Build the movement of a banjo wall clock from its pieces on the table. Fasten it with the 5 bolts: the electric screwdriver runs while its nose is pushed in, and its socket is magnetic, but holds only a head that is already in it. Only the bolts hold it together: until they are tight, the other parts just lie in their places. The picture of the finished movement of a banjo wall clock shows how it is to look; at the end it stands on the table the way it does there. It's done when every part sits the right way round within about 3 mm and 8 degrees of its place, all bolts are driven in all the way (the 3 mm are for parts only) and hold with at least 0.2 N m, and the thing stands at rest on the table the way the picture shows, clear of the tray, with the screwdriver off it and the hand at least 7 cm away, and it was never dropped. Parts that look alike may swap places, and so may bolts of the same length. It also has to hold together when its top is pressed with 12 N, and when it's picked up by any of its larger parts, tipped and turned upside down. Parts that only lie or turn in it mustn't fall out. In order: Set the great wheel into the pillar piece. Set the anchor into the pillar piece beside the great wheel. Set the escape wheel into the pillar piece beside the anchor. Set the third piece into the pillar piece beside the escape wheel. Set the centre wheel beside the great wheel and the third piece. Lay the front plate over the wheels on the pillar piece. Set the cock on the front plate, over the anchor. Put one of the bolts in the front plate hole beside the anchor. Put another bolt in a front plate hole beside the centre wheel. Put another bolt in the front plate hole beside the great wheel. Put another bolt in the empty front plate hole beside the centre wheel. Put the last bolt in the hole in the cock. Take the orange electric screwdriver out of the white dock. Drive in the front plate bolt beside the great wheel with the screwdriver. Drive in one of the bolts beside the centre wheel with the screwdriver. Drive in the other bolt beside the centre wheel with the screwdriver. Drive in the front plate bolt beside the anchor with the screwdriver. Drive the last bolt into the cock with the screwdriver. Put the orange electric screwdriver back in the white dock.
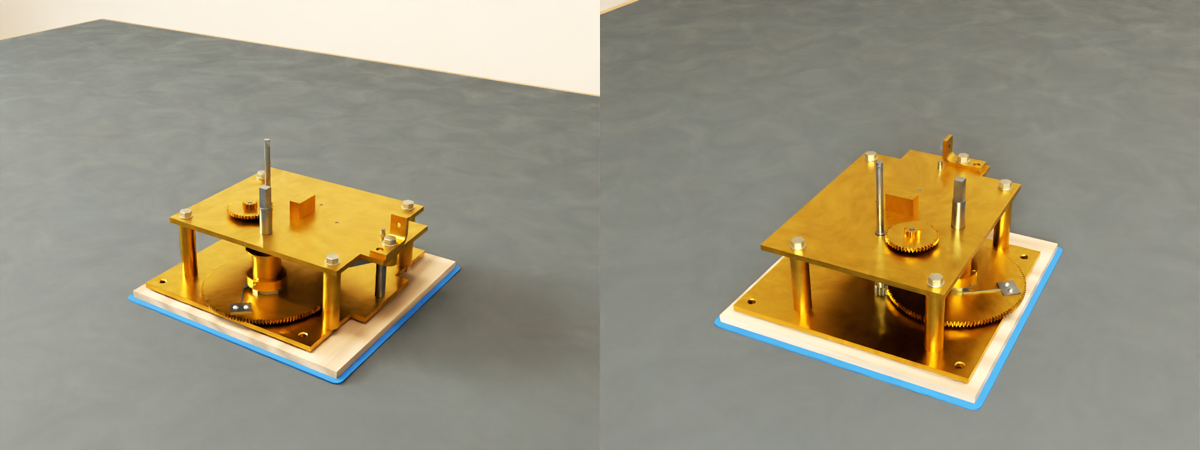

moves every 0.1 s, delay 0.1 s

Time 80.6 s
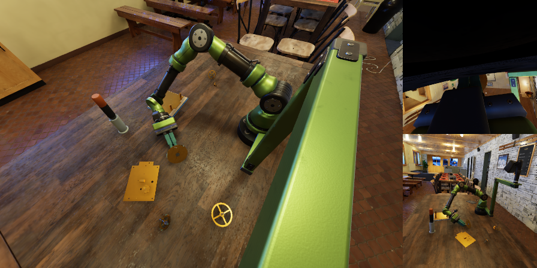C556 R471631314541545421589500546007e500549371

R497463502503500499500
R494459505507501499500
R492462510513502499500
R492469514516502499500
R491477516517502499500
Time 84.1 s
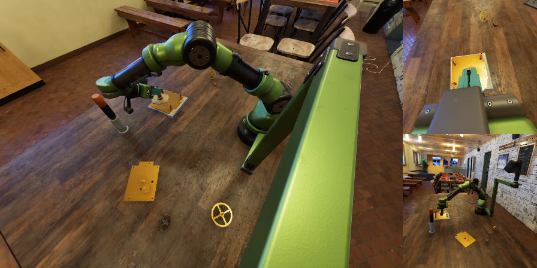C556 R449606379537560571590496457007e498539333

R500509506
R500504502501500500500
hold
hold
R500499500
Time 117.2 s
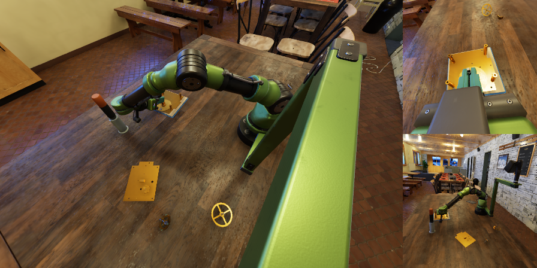C556 R449621381537554576590501456007e493550326

R500499501
R499496498
R497493494500500500504
R494489490
R494486489500500500518
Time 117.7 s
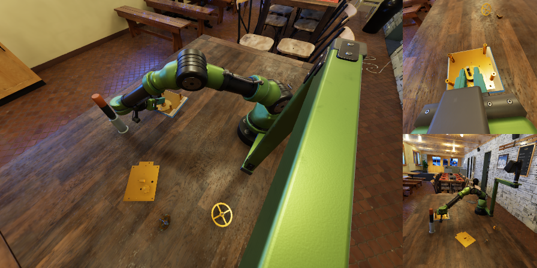C556 R449621380537555575590500456019e494549326

R495482490
R496477493500500500522
R498479496
R499485499
R500491500
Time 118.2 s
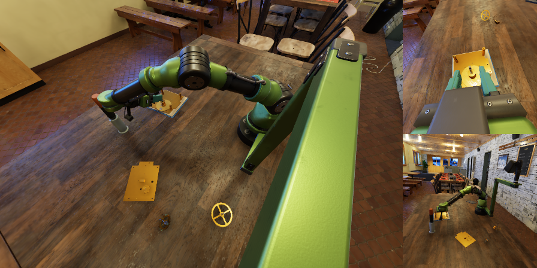C556 R446610375537555575590500456044e495547324

hold
R500500500
hold
hold
hold
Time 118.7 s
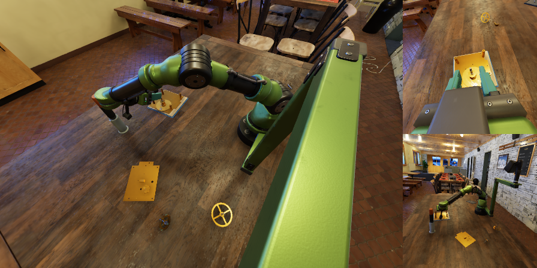C556 R446608375537555575590500456044e496546324

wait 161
R501496503500501500500
R503489509500504501500
R508485518500508502500
R514485528500512502500
R519489537500515502500
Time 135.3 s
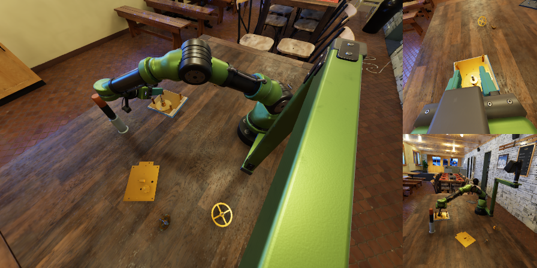C556 R447604379540555573587501451044e496545326

R524494543501517503500
R527498544501517503500
R528498543501517502500
R529499541501516502500
R531500541501516503500
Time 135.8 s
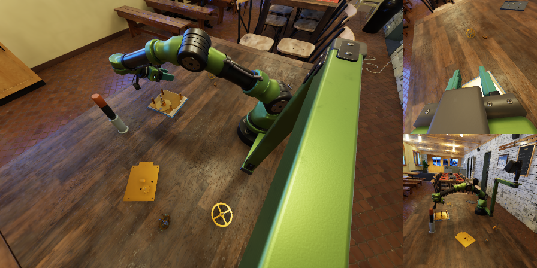C556 R460601401558557558568506427044e495544339

R533500540501516503500
R534499538501516502500
R536500535501516502500
R538503533501517502500
R540504532502517502500
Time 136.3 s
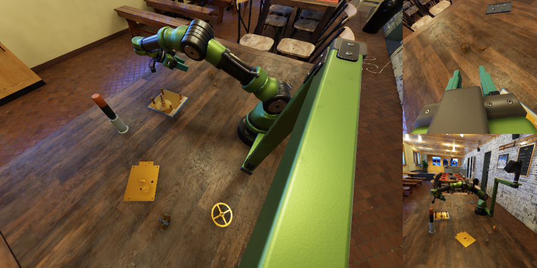C556 R480601424571559538540510409044e497544354

R540503531502516502500
R542502530502516502500e512499529
R544502529502516502500
R545502527502516502500
R547501524502516502500
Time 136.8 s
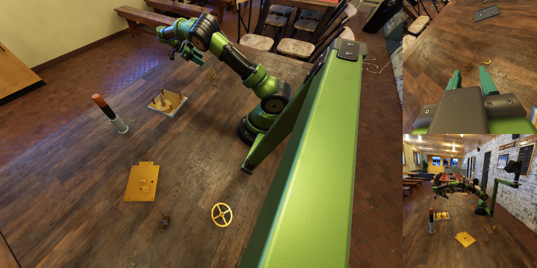C556 R503603440577561517510514402044e502545369

R547502520502516501500
R546504517502516501500
R546506516502516501500
R547505516502516501500
R548504515502516501500
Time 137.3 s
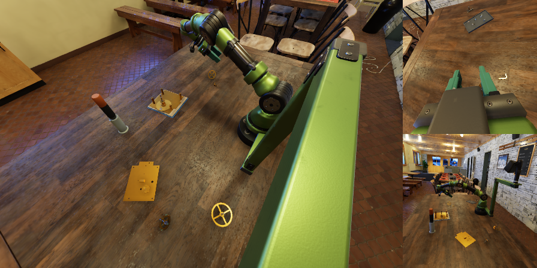C556 R528605451578563495479518404044e509546382

R549503512502515501500
R549504508502515501500
R550505506502516501500
R551505505503516500500
R551504503503515500500
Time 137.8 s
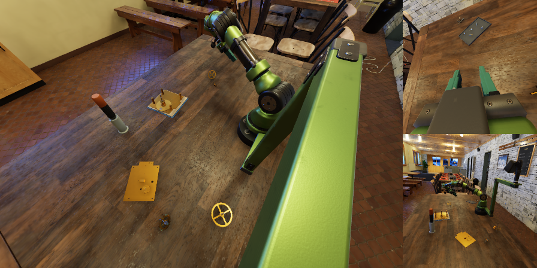C556 R555607456572565475452520415044e520549395

R551503500502515500500
R550503496502516500500
R549504493502515500500
R549505493502515500500
R548506492502515500500
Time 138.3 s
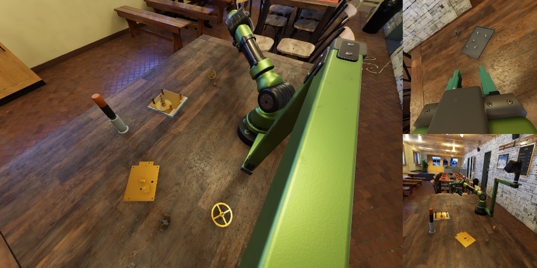C556 R579609455563566459431523431044e534550404

R547507489502515500500
R547507487502515500500
R548506486502514499500e533503509
R547507484502514499500
R546510479502514499500
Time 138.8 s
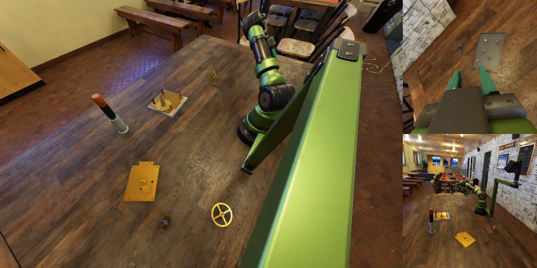C556 R608613448549567444414526456044e550553410

R542512477502513500500
R536512478501510500500
R527511482501507499500
R518510486501505499500
R509507492
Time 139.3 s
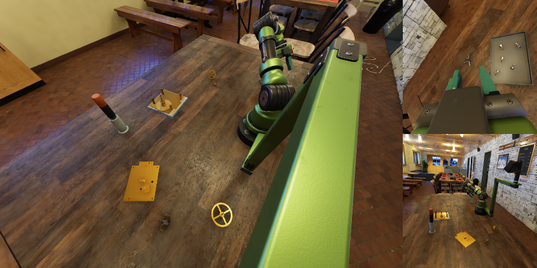C556 R627619437538569438407528475044e563555412

R503503496500501500500
hold
hold
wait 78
R501501500500500500490
R504506496
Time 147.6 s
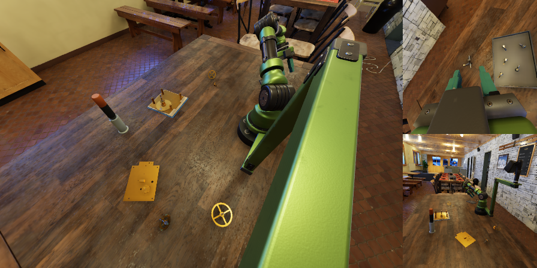C556 R628620435537569437407528476044e564555412

R507512490500500500476
R509517486501500500500
R510518485501500500495
R508515486
R507511489
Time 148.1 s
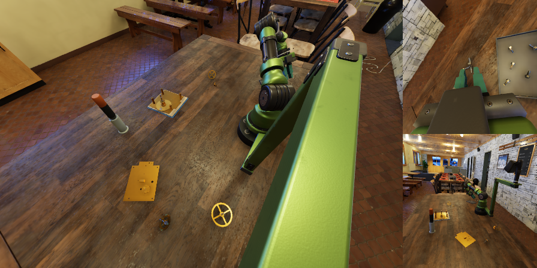C556 R632627430536569438407528476019e565556412

R504506493
R502503496
R501502499
hold
R501501500
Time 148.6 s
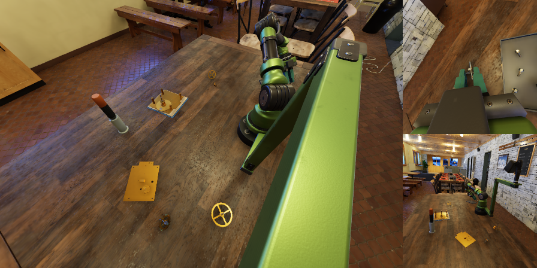C556 R634630427536569438407528476019e565556412

R500501499
R500502498
R500502498
hold
hold
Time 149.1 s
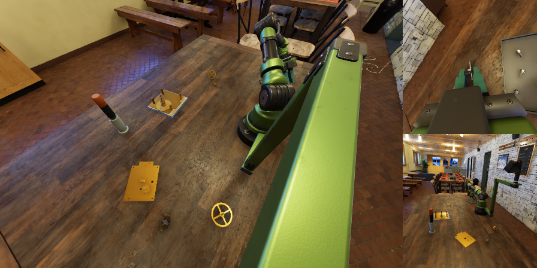C556 R634631426537569438407528476019e565556412

R501500500500500500481
hold
R500500500
hold
hold
hold
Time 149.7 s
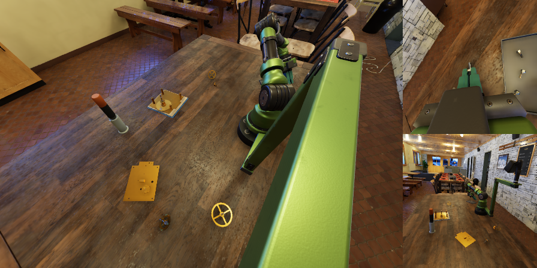C556 R634631426536569438407528476007e565556412

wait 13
R500498500
R500490500
R500480500
R498468502500499501500
R495459505500497502500
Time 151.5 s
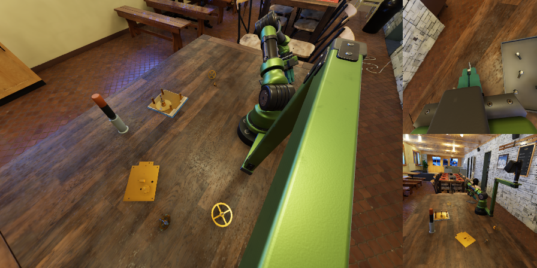C556 R634627426537569438407528476006e564553411

R490455507500495503500
R484455509500494505500
R477457512499492508500
R471460515499489509500
R467466517499487510500
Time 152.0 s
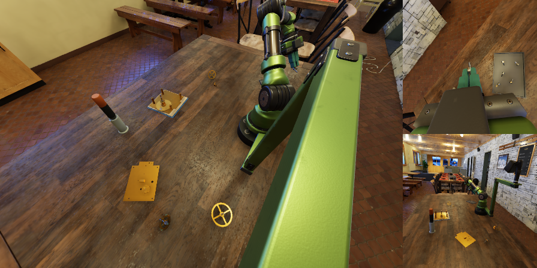C556 R627604430537573442408520467006e560541405

R464472519499486511500
R462477517499486512500
R461480514499486512500
R461484513499485512500
R460487513499485511500
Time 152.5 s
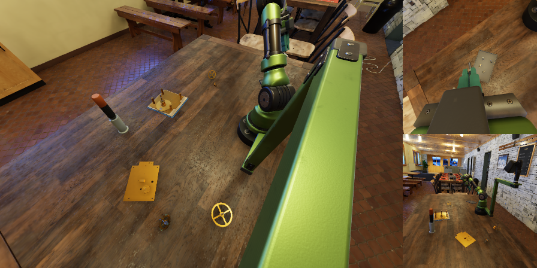C556 R608589439535579450417502444006e554532398

R461489510499485511500
R462491508498485511500
R462492506498485511500e496492492
R462493504498485511500
R462494503498486511500
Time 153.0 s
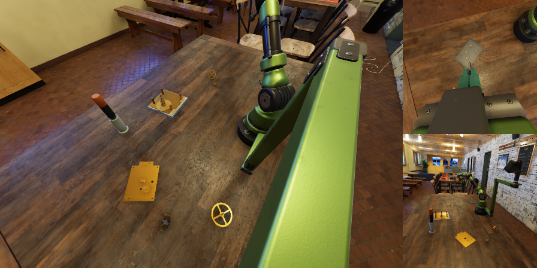C556 R587583444532585458438485423006e550528393

R461495502498485511500
R462495501498485511500
R462497500497485511500
R462498500497485510500
R462498499497485510500
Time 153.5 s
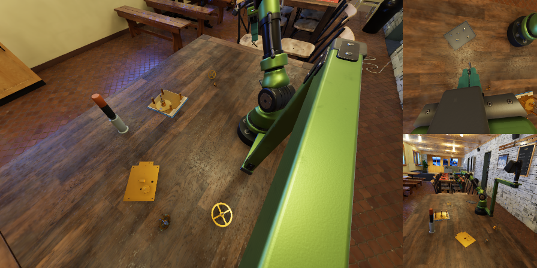C556 R568580445526589462463473411006e546525389

R462499497497485510500
R462501496497485511500
R462501494497485511500
R462500492497485510500
R463501491497484510500
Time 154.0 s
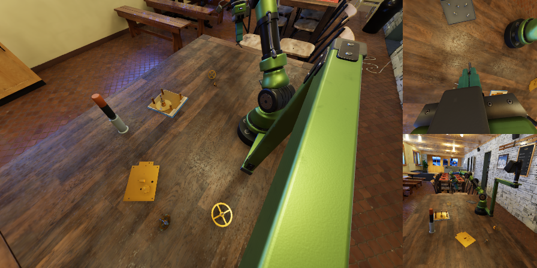C556 R546580443518591463499463407006e543524387

R465502490497484510500
R465503488496485510500
R465505487496485510500
R463506485496485510500
R464506485496485510500
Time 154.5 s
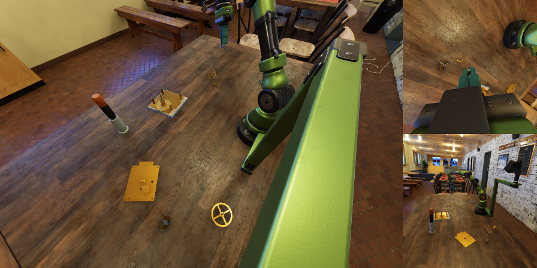C556 R526581437513592462533460415006e539523384

R465506484496485510500
R467507483496485510500
R467508482496484510500
R467509481495484510500
R468509479495485510500
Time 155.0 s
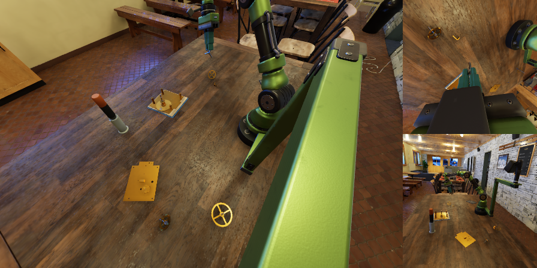C556 R508585428508590458563463432006e535523382

R469509477495485510500
R470510477496485510500
R470512476495485510500
R471513474495485510500
R472514472495485509500
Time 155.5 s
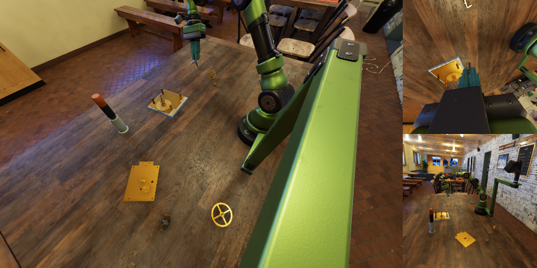C556 R491591416504587451585471456006e531524381

R473515471495485509500
R475517470494485510500
R476519470494485510500
R477523470494486509500
R477528468494486509500
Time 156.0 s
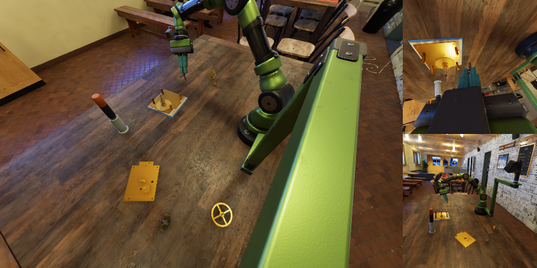C556 R478598402504583444597483482006e526527380

R478531469494487509500
R484534475495489507500
R490533482497492505500
R493526489498495504500
R495517495
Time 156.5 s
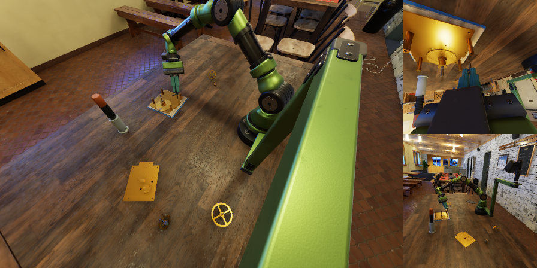C556 R467616386507577437600498508006e518534381

R497508499
R499503500500500500500
hold
hold
hold
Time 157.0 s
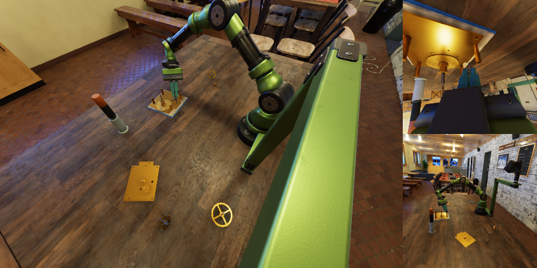C556 R466621384507577436599500510006e517537382

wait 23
R500502500499499500500
R500503500
R500503501
R500503501500500499500
R500503501
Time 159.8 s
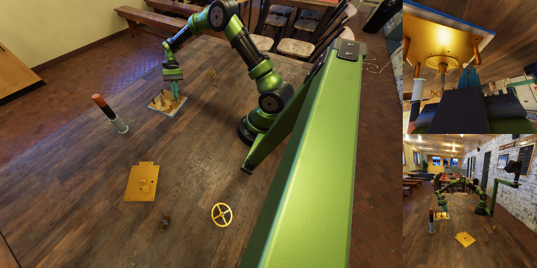C556 R466622384507576436599500511006e516538383

R500503501500499499500
hold
R501501500
R500501500499500500500
hold
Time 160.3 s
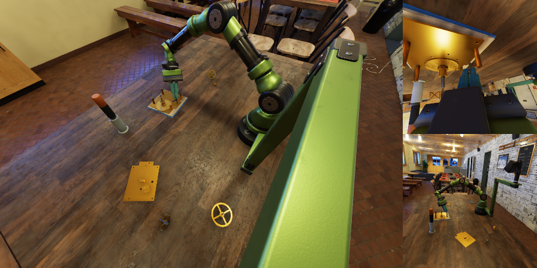C556 R466623385509576436599498512006e515539383

R500500500
hold
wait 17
R500500500500500501500
R500499500
hold
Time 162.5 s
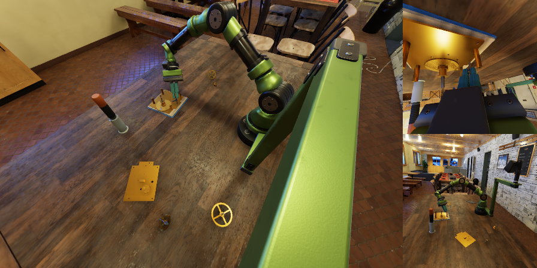C556 R466623385508576435599499512006e515540383

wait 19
R500501500
R500502500
R500502500
R500502500
R500502500
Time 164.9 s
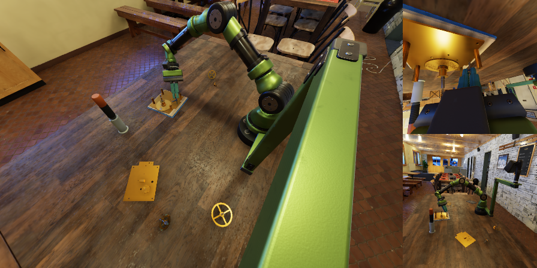C556 R466624385508576435599499512006e515540384

R500502500
R500502500
R500502500
R501502500
hold
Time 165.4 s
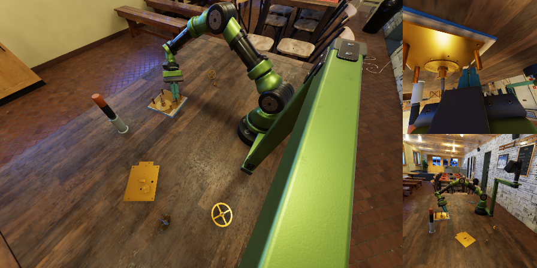C556 R466624385508576435599499512006e515540384

R500502500
hold
R500501500
hold
R500502499
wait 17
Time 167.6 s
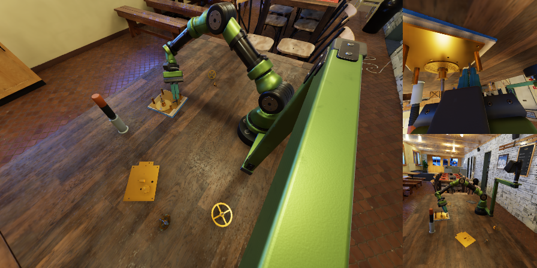C556 R466625385508576435599499512006e515540384

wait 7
R500502499500500500515
R500502499500500500508
hold
hold
R500501500
hold
hold
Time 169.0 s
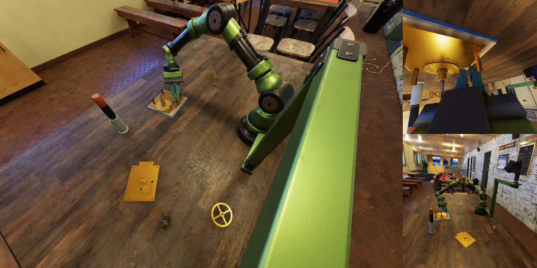C556 R466626385508576435599499512014e515541384

hold
hold
hold
hold
hold
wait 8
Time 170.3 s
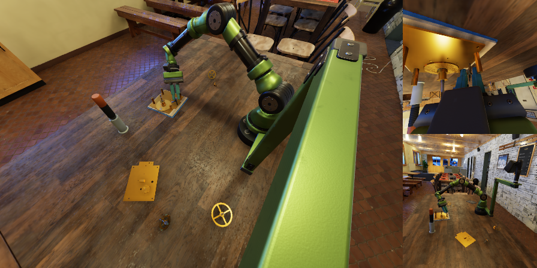C556 R466626385508576435599499512014e515541384

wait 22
R500500500500500500486
hold
hold
hold
hold
hold
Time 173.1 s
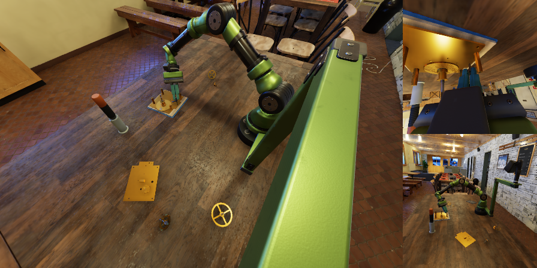C556 R466626385508576435599499512007e515541384

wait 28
R500499500501499501500
R500499500502499501500
R500498499503499501500
R500498500504498501500
R500497500503498501500
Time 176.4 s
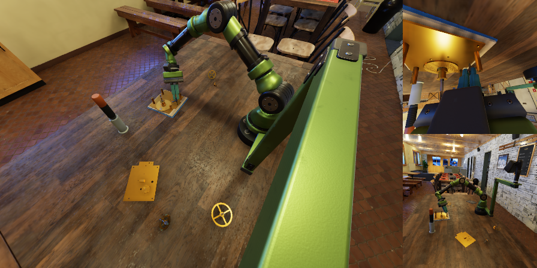C556 R466625385508578438599500513007e515539383

R500497500503499501500
R500498499503499501500
R500498499503498501500
R500499500503498501500
hold
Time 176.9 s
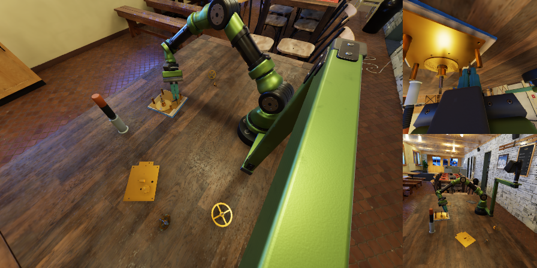C556 R466624384509582443599501517007e516536381

hold
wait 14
R501500499
R501501499
R500502499
R500502499
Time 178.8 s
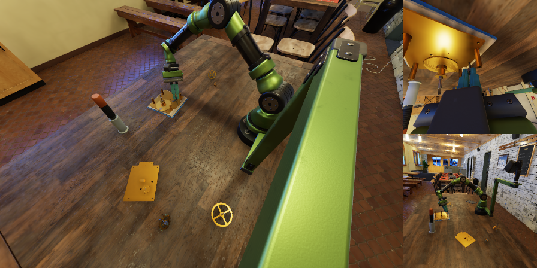C556 R466624384509582443599501517007e516535380

R500502499
R500502499
hold
R501501499
hold
hold
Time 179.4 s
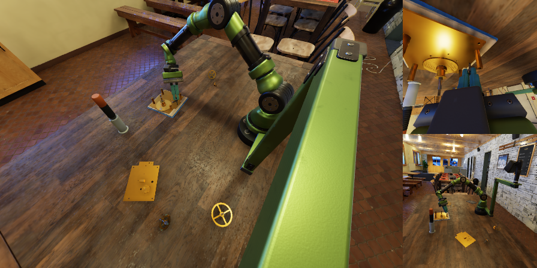C556 R466625384508582444599502517007e516535380

hold
hold
hold
R500501499
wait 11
Re496500495
hold
hold
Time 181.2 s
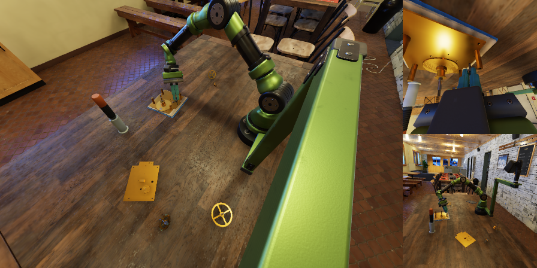C556 R466625384508582444599502517007e515535379

hold
hold
hold
hold
hold
hold
hold
hold
hold
hold
hold
hold
hold
hold
R500501499
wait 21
R500500499499500500514
R500500499499500500509
hold
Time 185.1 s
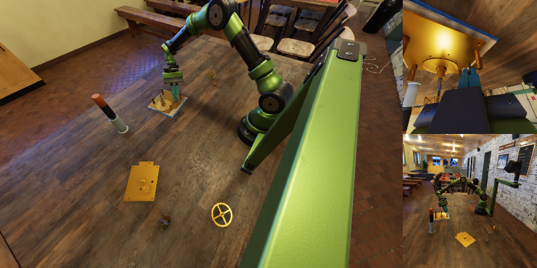C556 R466625384508582443599502517007e515536379

hold
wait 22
R500500500500500500485
hold
hold
hold
